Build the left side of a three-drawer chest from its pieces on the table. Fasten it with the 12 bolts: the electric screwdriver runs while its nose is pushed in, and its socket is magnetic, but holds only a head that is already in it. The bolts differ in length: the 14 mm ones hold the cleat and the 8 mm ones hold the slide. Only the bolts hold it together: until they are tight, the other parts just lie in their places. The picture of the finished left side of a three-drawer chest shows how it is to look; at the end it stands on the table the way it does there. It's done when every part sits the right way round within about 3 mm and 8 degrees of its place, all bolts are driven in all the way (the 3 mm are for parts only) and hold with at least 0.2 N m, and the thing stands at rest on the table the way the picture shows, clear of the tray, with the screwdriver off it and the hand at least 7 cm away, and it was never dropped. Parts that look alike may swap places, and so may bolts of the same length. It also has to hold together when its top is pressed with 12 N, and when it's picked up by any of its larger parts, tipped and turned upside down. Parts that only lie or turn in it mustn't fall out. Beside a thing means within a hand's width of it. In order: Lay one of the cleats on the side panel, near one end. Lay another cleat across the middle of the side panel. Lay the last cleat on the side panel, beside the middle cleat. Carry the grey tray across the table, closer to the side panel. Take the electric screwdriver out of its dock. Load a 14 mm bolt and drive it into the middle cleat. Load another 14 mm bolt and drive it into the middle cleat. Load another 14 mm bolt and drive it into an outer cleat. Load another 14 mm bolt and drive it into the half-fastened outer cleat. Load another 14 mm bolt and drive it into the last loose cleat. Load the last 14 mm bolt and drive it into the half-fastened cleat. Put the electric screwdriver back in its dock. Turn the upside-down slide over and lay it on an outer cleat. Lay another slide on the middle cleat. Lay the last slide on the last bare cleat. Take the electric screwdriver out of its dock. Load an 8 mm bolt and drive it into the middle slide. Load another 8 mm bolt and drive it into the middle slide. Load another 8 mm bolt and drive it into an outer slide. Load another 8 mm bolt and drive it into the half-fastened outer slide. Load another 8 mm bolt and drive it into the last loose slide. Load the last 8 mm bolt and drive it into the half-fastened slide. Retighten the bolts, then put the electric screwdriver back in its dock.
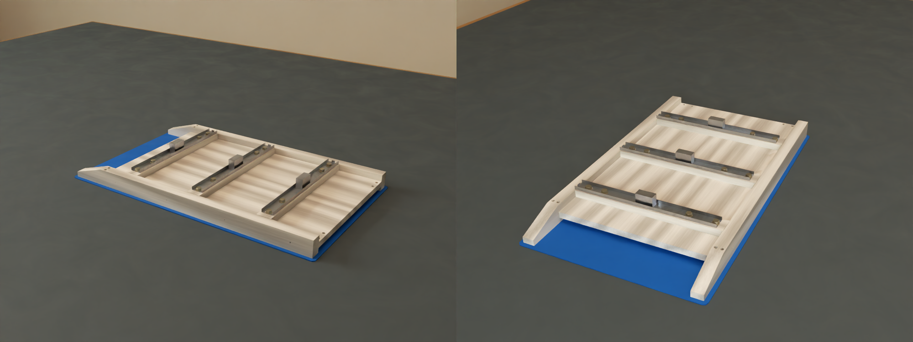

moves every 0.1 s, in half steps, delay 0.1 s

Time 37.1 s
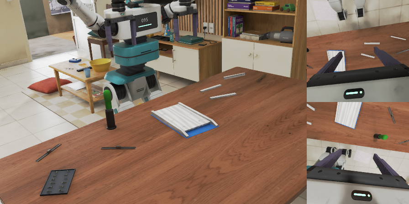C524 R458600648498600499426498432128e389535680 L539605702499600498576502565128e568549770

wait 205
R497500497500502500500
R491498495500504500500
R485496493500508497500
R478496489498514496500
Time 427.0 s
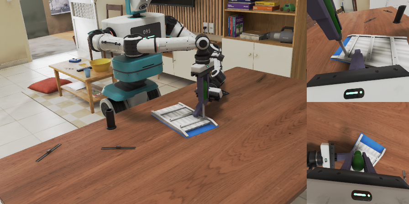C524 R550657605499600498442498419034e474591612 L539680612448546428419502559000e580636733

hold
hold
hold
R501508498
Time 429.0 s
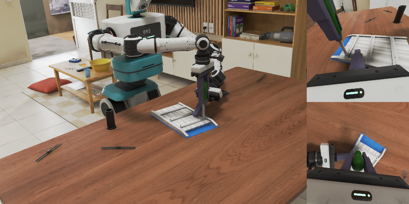C524 R551657604499600499442498419034e474591612 L539680612448546428419502559000e580636733

hold
hold
hold
hold
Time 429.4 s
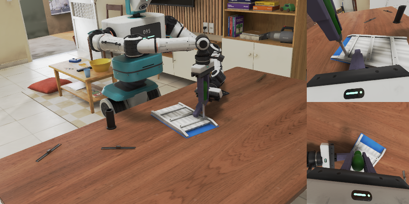C524 R551657604499600499442498419034e474591612 L539680612448546428419502559000e580636733

hold
hold
hold
hold
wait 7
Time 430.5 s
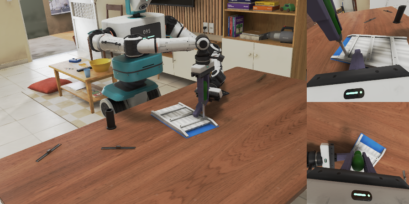C524 R551657604499600499442498419034e474591612 L539680612448546428419502559000e580636733

R500504500
R500498497
R500496497
L500514503
hold
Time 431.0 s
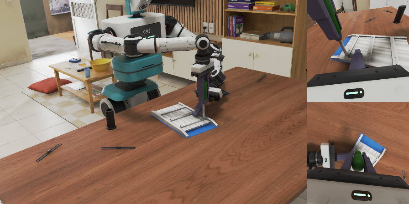C524 R551657604499600499442498419034e474591612 L539680612448546428419501559000e580636733

L500512503
hold
L500514503
hold
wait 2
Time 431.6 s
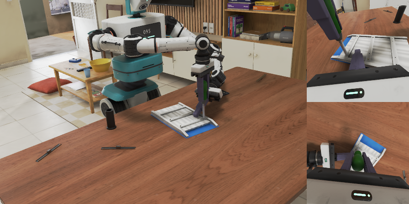C524 R550657604499600499442499419034e474591612 L539680612448546428419502559000e580636733

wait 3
R500498500
R500492500
R501486498
R501480498
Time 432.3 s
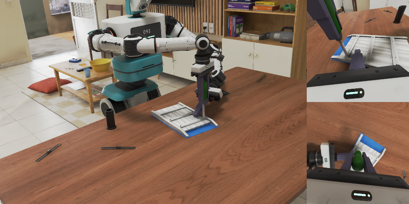C524 R550657604499600499442498419034e474590612 L539680612448546428419502559000e580636733

R502482501
R502486501
R500488500 L497512503
L499502504
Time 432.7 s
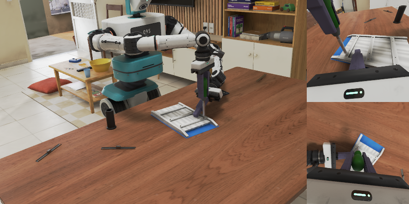C524 R551653604499600499442498419034e474589612 L539680612448546428419502559000e579636733

L500492503
L500490500
hold
R502498501
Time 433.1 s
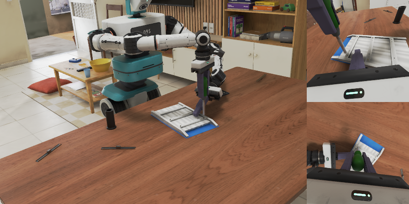C524 R551652604499600499442498419034e474588612 L539679612448547429419501559000e580635733

hold
R500498500
hold
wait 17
R500496500 L500496500
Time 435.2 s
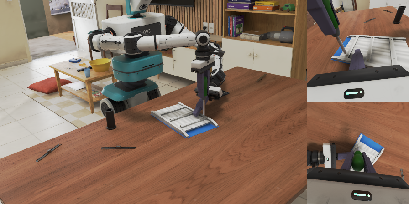C524 R551652604499600499442498419034e474588612 L539679612448547429420501559000e580634733

R500488500 L500488500
R499476504 L503480503499504494500
R494460513 L508480512494510482500
R486448527 L512486520489516470500
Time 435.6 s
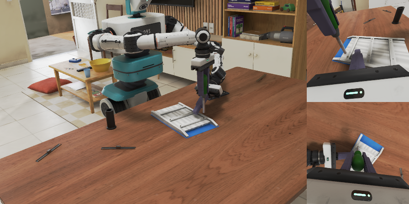C524 R551649605499600499441498419034e474587613 L540676612448549430421504561000e581633733

R476446551 L514494527483524460500
R468450570e475466487 L516500531483530455500
R463452576 L517502532483532452500
R462452577 L519504534483532452500
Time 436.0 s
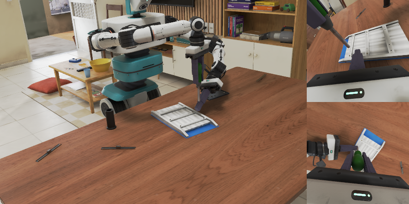C524 R545637617499600498442498419034e470580610 L543675619452556433440535572000e584629736

R460454576 L518502535484534453500
R462458575 L519500534484536453500
R468462567 L519500534486538454500
R475468555 L520500535487538456500e511474515
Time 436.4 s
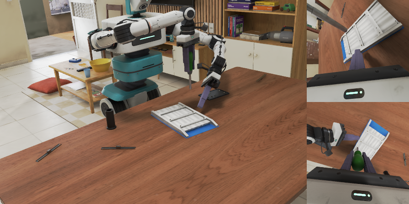C524 R537628633499600498442498419034e466574609 L547675626456564437478560577000e587625741

R485478537 L520500535487540456500
R492486522 L519500534489542457500
R495494509502500501500 L520502532488542459500
L519500534489544460514
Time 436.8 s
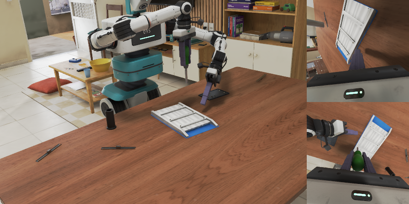C524 R534624640499600499441498419034e466571610 L552675634461572443523568570000e589620744

R500498500 L520500535492544460506
L519500534492544460500
L519502534491546461500
L516502534494548464500
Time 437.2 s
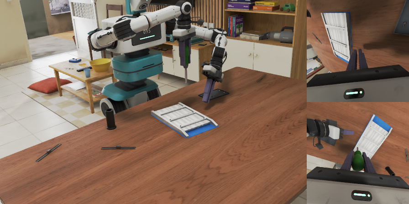C524 R534624640498600499442498419034e466571610 L556675641466580450564558550014e591616747

L519502534495548465500e506478508
L519500534495550465500
L517500532495550465500
L517500532497550466505
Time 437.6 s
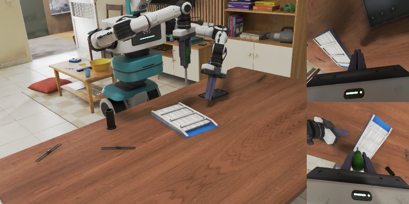C524 R534624640498600499442498419034e466571610 L560675649472586458591538518002e592612750

L520500532498552467500
L520500532500554469500
L519500534500554472500
L520498535502554473500
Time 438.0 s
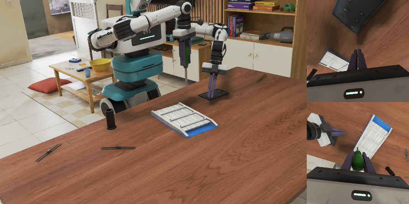C524 R534624640498600499442498419034e466571610 L565675656478592466597515479004e592609751

L520498535502554473500
L519500534503554474500
L520500535505556475500e502482504
L520500535506556477500
